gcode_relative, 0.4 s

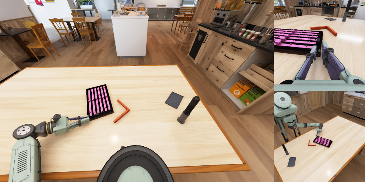R 525 305 33, 44 -84 -31, -89 -46 1, 15. Base. Head -2 45. Camera 237 -3 559, 71 -2 -71, -4 -100 0

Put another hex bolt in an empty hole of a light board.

G91 G1 X0.0 Y0.0 Z1.0 A0.0 B0.0 C0.0 S15.2
